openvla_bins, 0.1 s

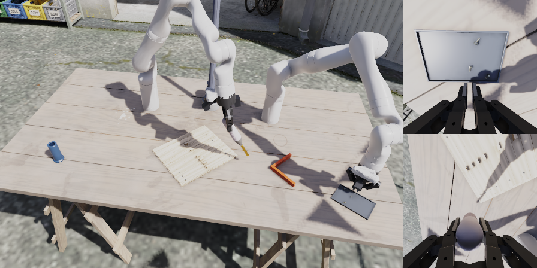R 112 -42 1211, 14 81 58, -7 -57 82, 35. L 639 213 1204, 5 68 73, -76 -45 47, 8. Camera 1017, 0 -73 -68

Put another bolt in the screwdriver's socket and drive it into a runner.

128 128 128 128 128 128 76 126 131 127 128 131 130 27
